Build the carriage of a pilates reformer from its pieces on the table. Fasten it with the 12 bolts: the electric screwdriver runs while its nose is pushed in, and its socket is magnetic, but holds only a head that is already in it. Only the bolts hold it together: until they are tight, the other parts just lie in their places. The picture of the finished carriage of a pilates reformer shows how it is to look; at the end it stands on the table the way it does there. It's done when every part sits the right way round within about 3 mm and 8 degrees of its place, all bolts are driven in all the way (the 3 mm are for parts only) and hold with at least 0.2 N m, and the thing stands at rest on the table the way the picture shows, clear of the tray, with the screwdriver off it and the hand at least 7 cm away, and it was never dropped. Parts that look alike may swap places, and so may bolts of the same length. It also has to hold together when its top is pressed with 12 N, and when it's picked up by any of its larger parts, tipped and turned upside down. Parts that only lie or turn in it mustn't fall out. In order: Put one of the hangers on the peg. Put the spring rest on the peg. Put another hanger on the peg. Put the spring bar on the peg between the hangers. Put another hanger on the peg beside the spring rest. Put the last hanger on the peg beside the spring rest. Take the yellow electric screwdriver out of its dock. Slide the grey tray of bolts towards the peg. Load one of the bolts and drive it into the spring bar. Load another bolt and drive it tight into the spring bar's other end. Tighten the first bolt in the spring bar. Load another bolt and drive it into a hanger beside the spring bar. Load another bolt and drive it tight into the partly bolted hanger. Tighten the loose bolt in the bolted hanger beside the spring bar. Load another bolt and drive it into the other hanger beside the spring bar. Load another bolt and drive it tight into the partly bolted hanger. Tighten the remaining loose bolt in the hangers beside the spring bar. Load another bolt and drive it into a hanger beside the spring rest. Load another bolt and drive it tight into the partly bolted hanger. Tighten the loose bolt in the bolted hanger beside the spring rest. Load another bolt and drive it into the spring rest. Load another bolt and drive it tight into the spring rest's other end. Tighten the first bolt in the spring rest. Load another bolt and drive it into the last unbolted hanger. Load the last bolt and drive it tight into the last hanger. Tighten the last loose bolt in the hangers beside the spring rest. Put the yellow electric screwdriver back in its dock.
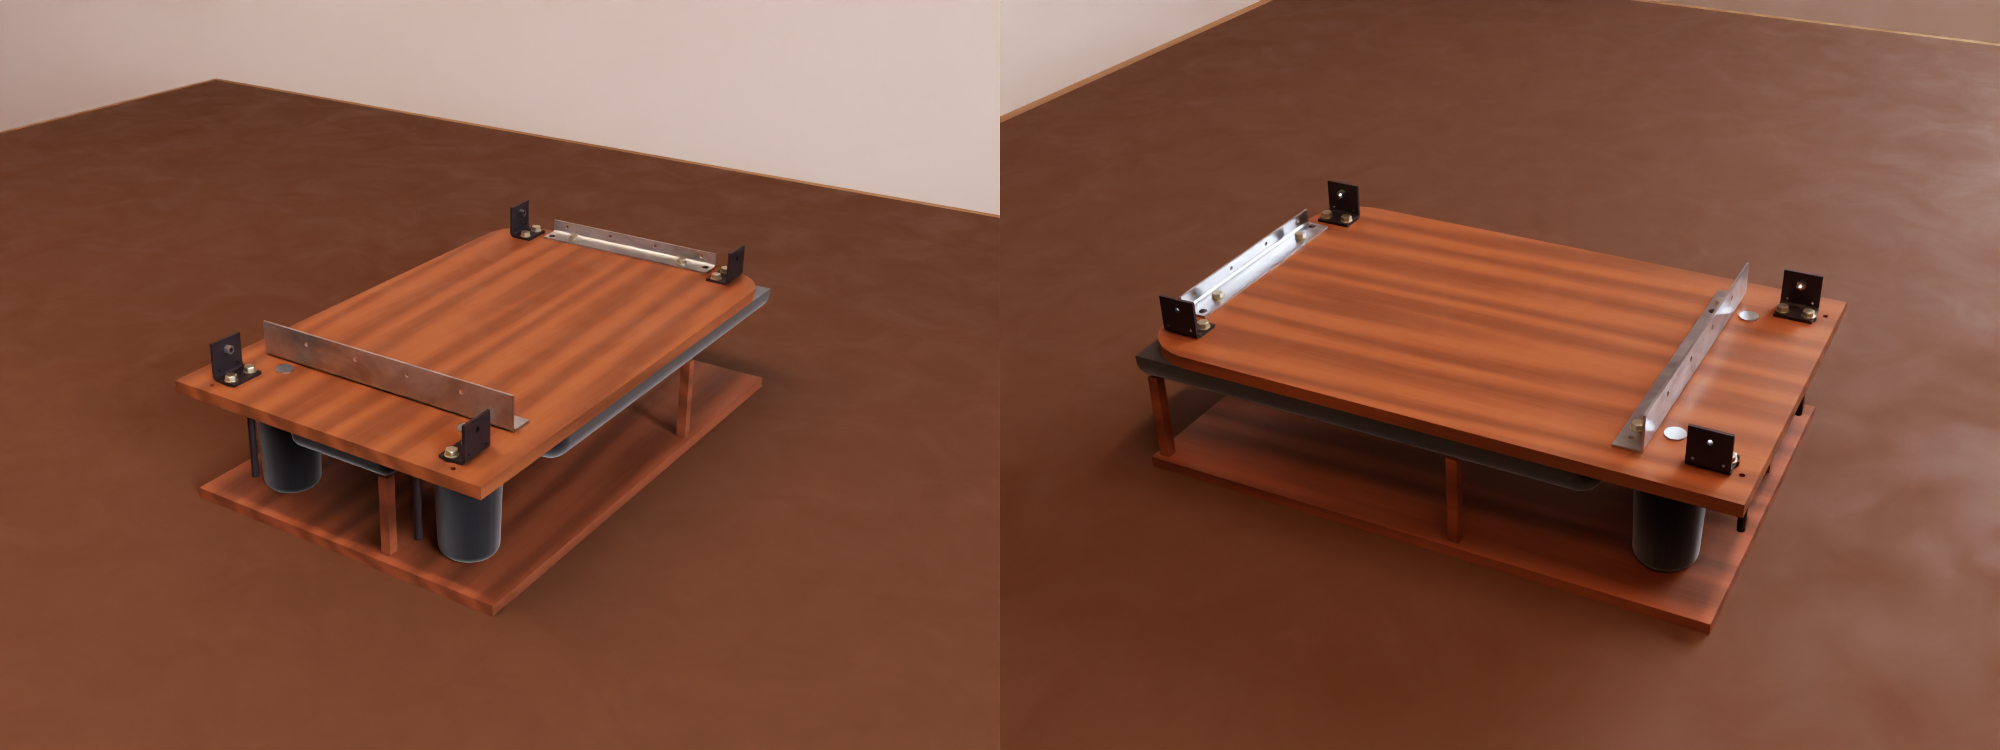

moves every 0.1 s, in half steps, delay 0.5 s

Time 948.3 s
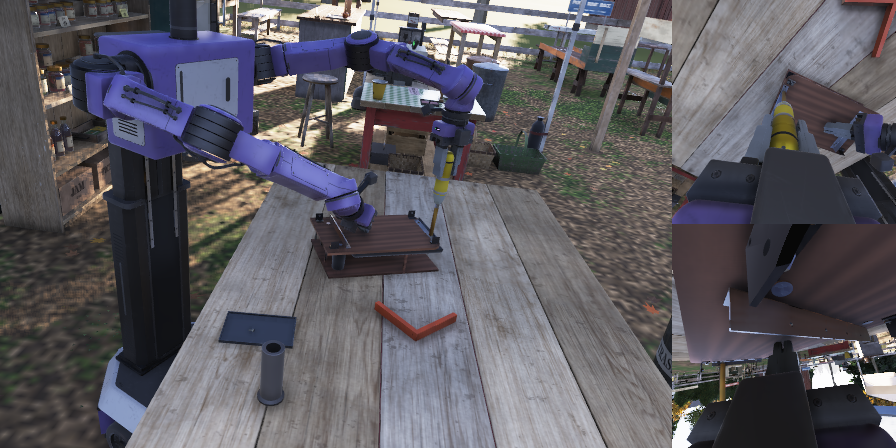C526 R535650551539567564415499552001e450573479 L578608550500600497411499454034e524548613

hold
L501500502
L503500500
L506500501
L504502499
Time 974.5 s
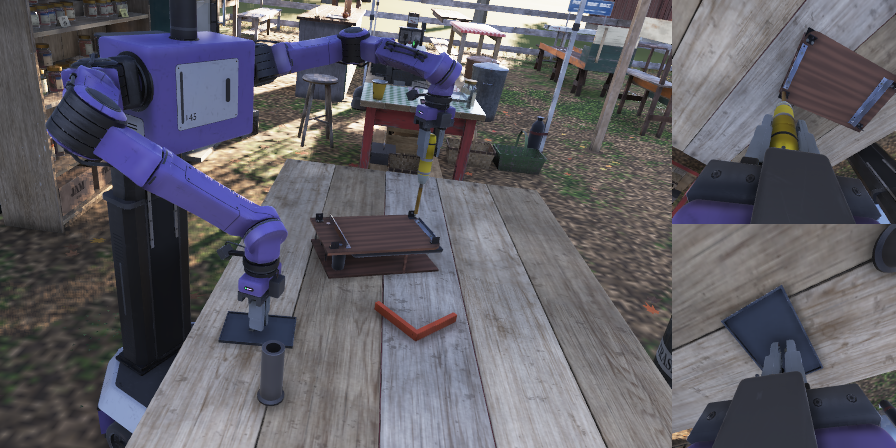C526 R476666460500600500466500406009e409562444 L572605576500600497412499453034e519548642

hold
hold
hold
hold
hold
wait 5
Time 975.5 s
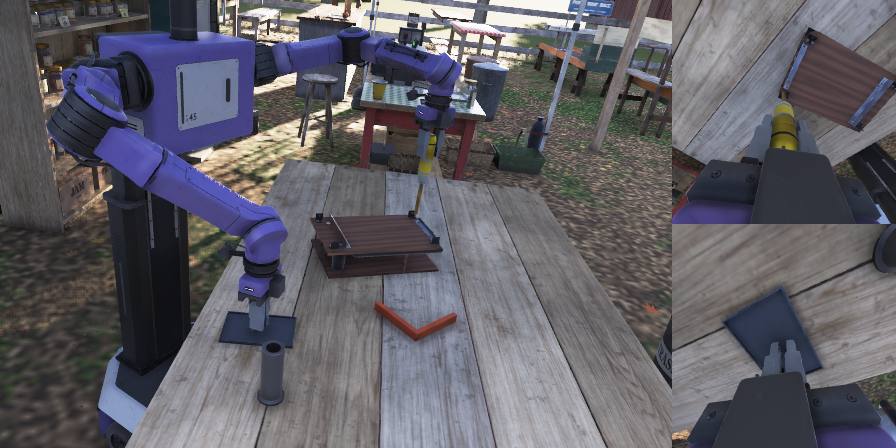C526 R476666460500600500466500406009e409562444 L572605576500600497412499453034e519548642

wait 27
R494500502 L498500501
R485504504500502500500e488506497 L498502501
R475506506 L497506502e500502503
R466508511500504500500e477504492 L498506501
R468508511500504500500
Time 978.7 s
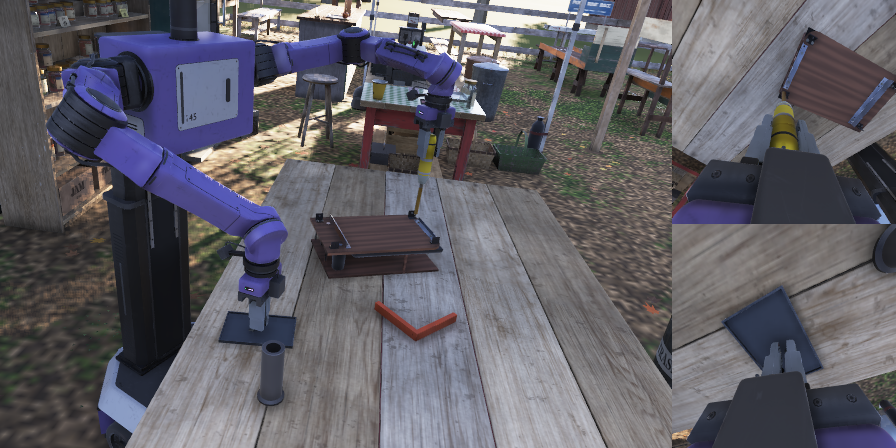C526 R476666460500600500466500406009e409562444 L572605576500600497412499453034e519548642

R472520509
R485516504500502500500 L497500500
hold
R498502501
hold
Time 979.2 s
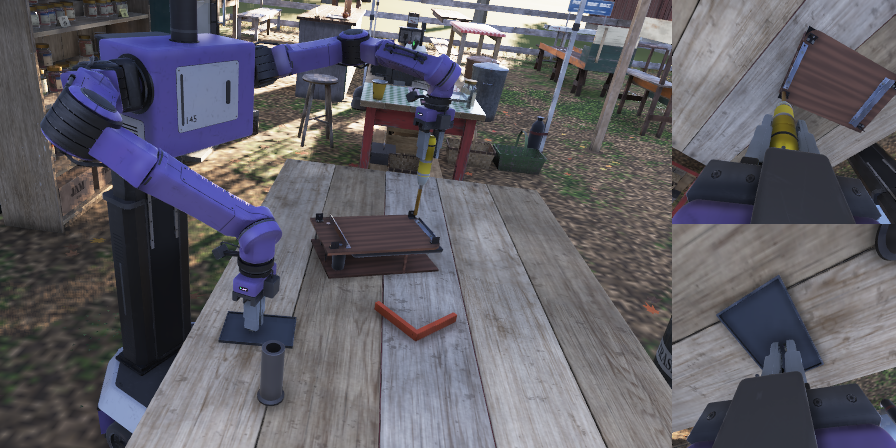C526 R473667461500600500465500406009e407562443 L572606576500600497412499453034e519549642

hold
hold
hold
hold
hold
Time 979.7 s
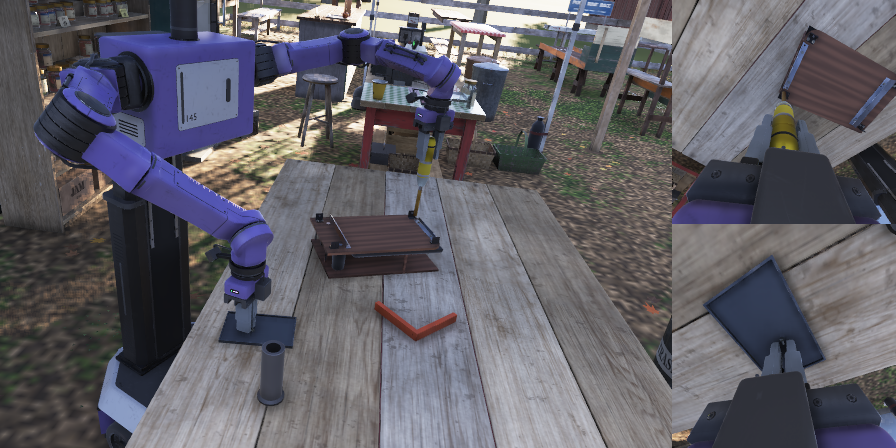C526 R470670462500600500464500407009e405563443 L572607576500600497412499453034e519549642

hold
hold
L500500500
L500504500
L500506500
L500506500
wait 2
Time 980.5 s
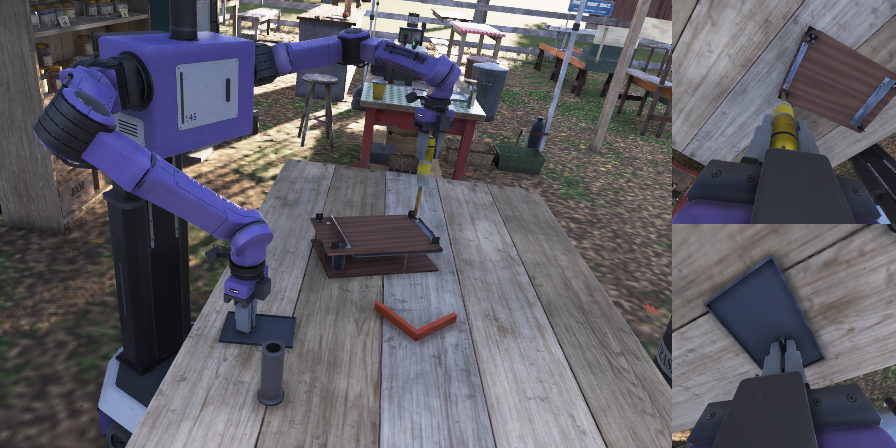C526 R469670462500600500464500407009e405563443 L571607576500600497412499453034e519549642

hold
R500500500
hold
hold
hold
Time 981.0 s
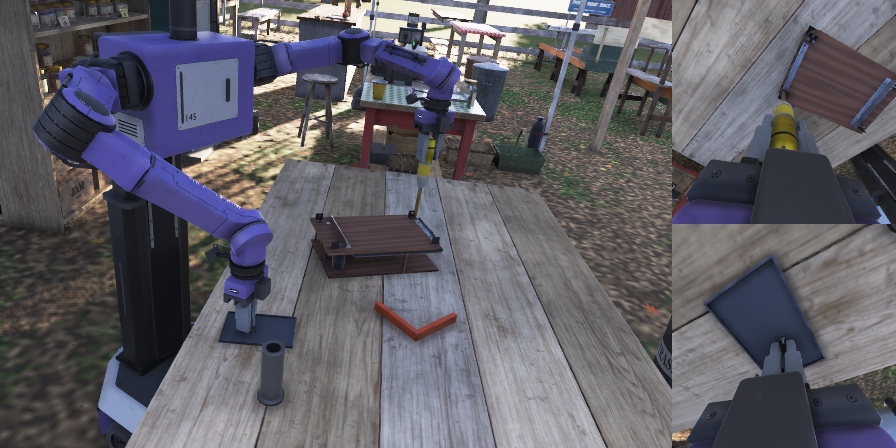C526 R469669462500600500464500407009e405563443 L571608576500600497412499453034e519549642

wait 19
R500504500
R502508499
R502510499
R502510499
R500508500
R500500500 L500498500
hold
hold
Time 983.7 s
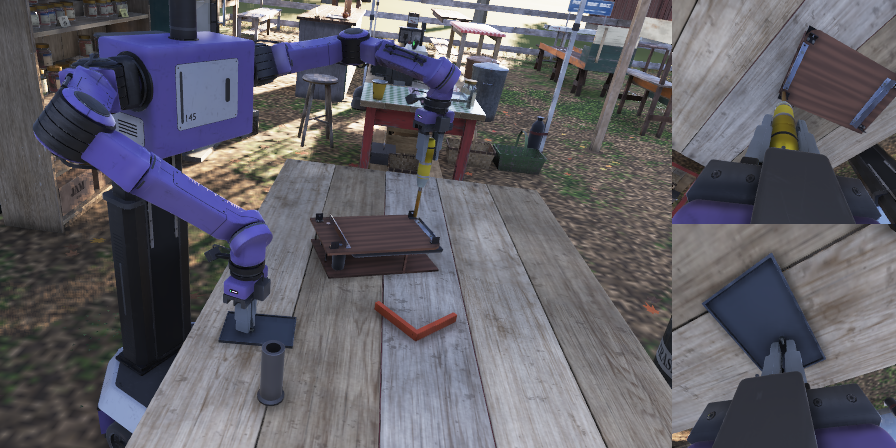C526 R469670462500600500464500407009e406564443 L571608576500600497412499453034e519549642

hold
hold
hold
hold
hold
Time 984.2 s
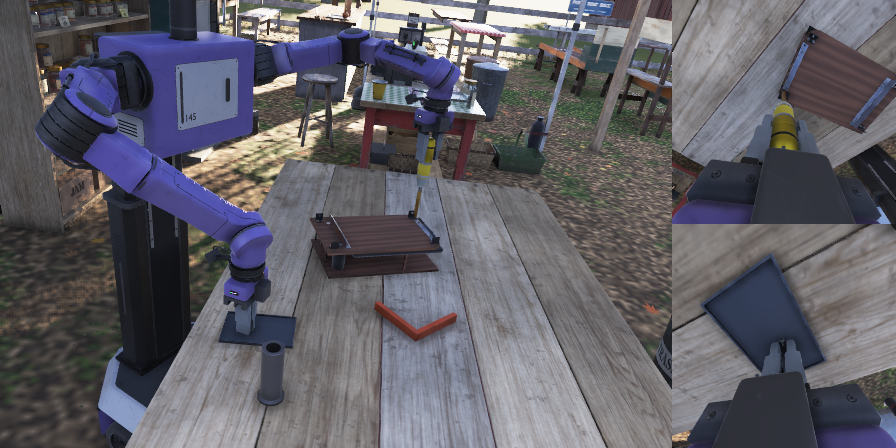C526 R469671462500600500464500407009e406564443 L571608576500600497412499453034e519549642

L501500502
L501502502
L501502504
L501504504
L501506504
L501510502
L500512500
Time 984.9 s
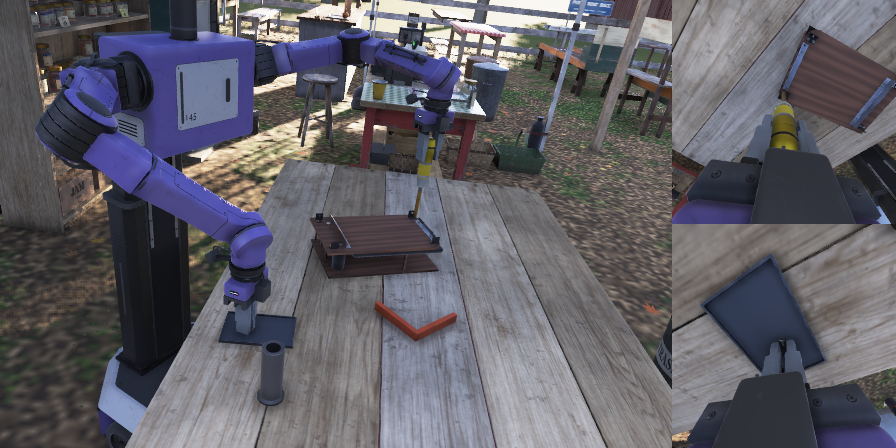C526 R469671462500600500464500407009e406564443 L572608576500600497412499453034e519549642

L500514500
L500512500
hold
hold
hold
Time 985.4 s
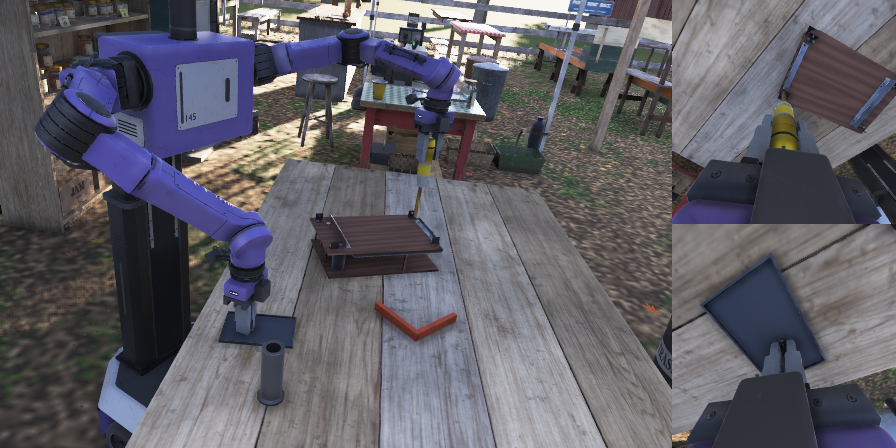C526 R469671462500600500464500407009e406564443 L572608577500600496412498453034e519549642

hold
hold
hold
hold
hold
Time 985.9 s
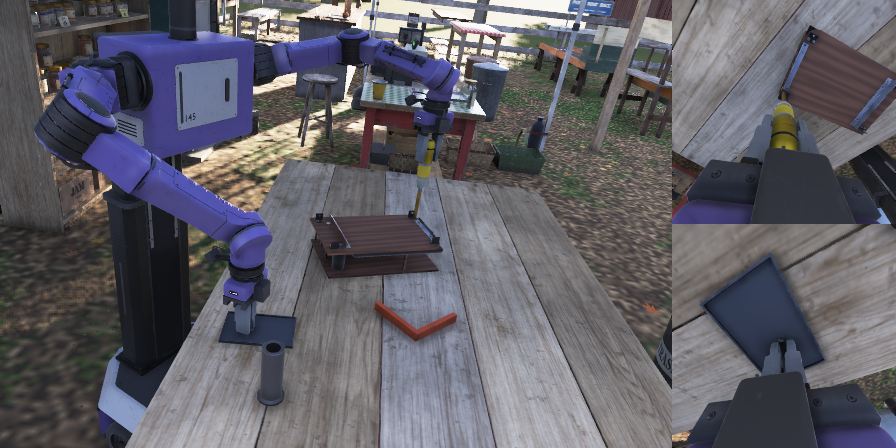C526 R469671462500600500464500407009e406564443 L571609576500600497412499453034e519549642

hold
hold
hold
L501504502
L501500502
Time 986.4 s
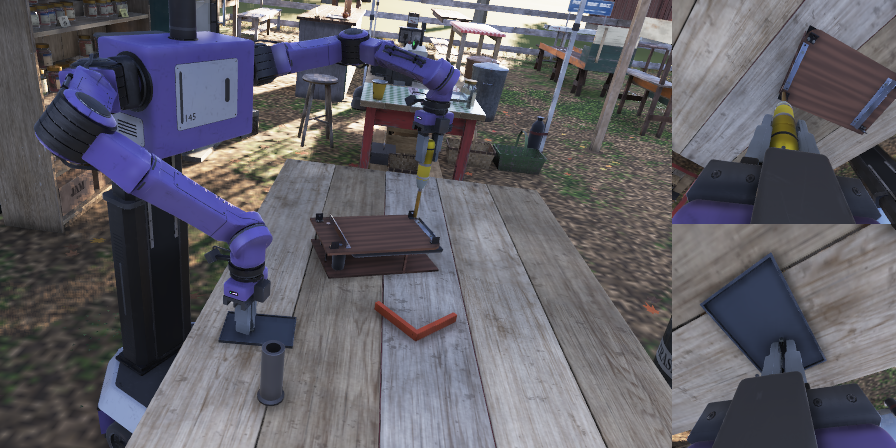C526 R469671462500600500464500407009e406564443 L571609576500600497412499453034e519549642

L501498502
hold
hold
L500502500
hold
